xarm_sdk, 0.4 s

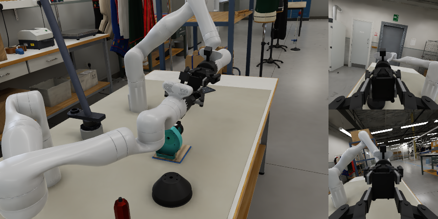R 498 -25 277, -1 100 1, 98 1 -17, 46. L 502 16 304, 1 -100 0, -99 0 16, 54. Camera 821 -890 605, -41 82 -39, 90 42 -6
right.set_servo_cartesian([498.0, -24.9, 277.5, -86.9, -80.0, -2.3])
right.set_gripper_position(453)
left.set_servo_cartesian([502.0, 15.6, 303.7, 88.6, -80.8, 1.7])
left.set_gripper_position(537)

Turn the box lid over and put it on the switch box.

right.set_servo_cartesian([497.5, -41.6, 275.3, -93.2, -81.1, 3.7])
right.set_gripper_position(359)
left.set_servo_cartesian([501.8, 52.1, 303.8, 88.6, -80.7, 1.7])
